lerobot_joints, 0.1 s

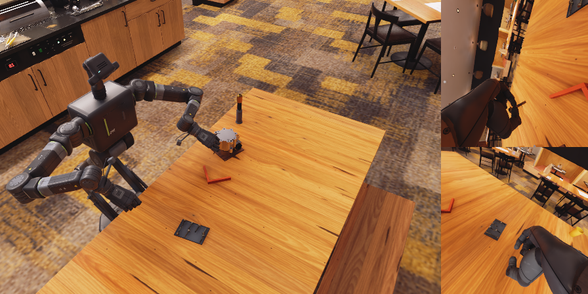R joints 86 75 -69 108 92 -69 28, 461 -310 274, -12 24 -96, 98 19 -8, 8, tips 18 31 106, 18 64 108, 7 44 74, -10 40 66, -21 39 60. L joints 65 48 -68 119 17 -84 34, 538 232 188, 35 48 -80, -92 35 -19, 0, tips 18 -37 106, 19 -52 108, 7 -45 63, -10 -43 56, -22 -42 51. Torso joints 277. Base. Camera 1263 -829 1383, -41 62 -67, 84 54 -2
{"right_j1.pos": 86.3, "right_j2.pos": 74.9, "right_j3.pos": -69.0, "right_j4.pos": 108.2, "right_j5.pos": 92.2, "right_j6.pos": -69.1, "right_j7.pos": 27.6, "right_grip.pos": 9, "right_thumb_x.pos": 18.0, "right_thumb_y.pos": 30.7, "right_thumb_z.pos": 106.4, "right_index_x.pos": 17.9, "right_index_y.pos": 64.1, "right_index_z.pos": 108.2, "right_middle_x.pos": 6.6, "right_middle_y.pos": 43.8, "right_middle_z.pos": 74.2, "right_ring_x.pos": -9.8, "right_ring_y.pos": 40.2, "right_ring_z.pos": 66.1, "right_little_x.pos": -21.2, "right_little_y.pos": 39.0, "right_little_z.pos": 59.6, "left_j1.pos": 64.8, "left_j2.pos": 47.8, "left_j3.pos": -68.2, "left_j4.pos": 118.5, "left_j5.pos": 16.8, "left_j6.pos": -84.3, "left_j7.pos": 34.2, "left_grip.pos": 0, "left_thumb_x.pos": 18.0, "left_thumb_y.pos": -37.1, "left_thumb_z.pos": 106.0, "left_index_x.pos": 19.3, "left_index_y.pos": -52.4, "left_index_z.pos": 108.0, "left_middle_x.pos": 6.6, "left_middle_y.pos": -44.9, "left_middle_z.pos": 62.9, "left_ring_x.pos": -9.7, "left_ring_y.pos": -43.3, "left_ring_z.pos": 55.7, "left_little_x.pos": -21.9, "left_little_y.pos": -41.7, "left_little_z.pos": 51.1, "t1.pos": 277.1, "forward.pos": 0.0, "left.pos": 0.0, "turn_left.pos": 0.0}

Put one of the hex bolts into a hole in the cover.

{"right_j1.pos": 87.4, "right_j2.pos": 79.9, "right_j3.pos": -67.3, "right_j4.pos": 108.6, "right_j5.pos": 92.6, "right_j6.pos": -71.1, "right_j7.pos": 16.1, "right_grip.pos": 9, "right_thumb_x.pos": 18.0, "right_thumb_y.pos": 30.8, "right_thumb_z.pos": 106.4, "right_index_x.pos": 17.9, "right_index_y.pos": 64.0, "right_index_z.pos": 108.2, "right_middle_x.pos": 6.6, "right_middle_y.pos": 44.0, "right_middle_z.pos": 73.7, "right_ring_x.pos": -9.8, "right_ring_y.pos": 40.2, "right_ring_z.pos": 65.8, "right_little_x.pos": -20.8, "right_little_y.pos": 38.8, "right_little_z.pos": 59.5, "left_j1.pos": 65.5, "left_j2.pos": 53.7, "left_j3.pos": -68.7, "left_j4.pos": 118.6, "left_j5.pos": 18.5, "left_j6.pos": -84.7, "left_j7.pos": 32.6, "left_grip.pos": 0, "left_thumb_x.pos": 18.0, "left_thumb_y.pos": -40.3, "left_thumb_z.pos": 104.2, "left_index_x.pos": 19.9, "left_index_y.pos": -48.5, "left_index_z.pos": 105.4, "left_middle_x.pos": 6.6, "left_middle_y.pos": -44.9, "left_middle_z.pos": 62.8, "left_ring_x.pos": -9.8, "left_ring_y.pos": -43.6, "left_ring_z.pos": 55.5, "left_little_x.pos": -21.5, "left_little_y.pos": -41.7, "left_little_z.pos": 51.2, "t1.pos": 277.0, "forward.pos": 0.0, "left.pos": -0.1, "turn_left.pos": 0.0}
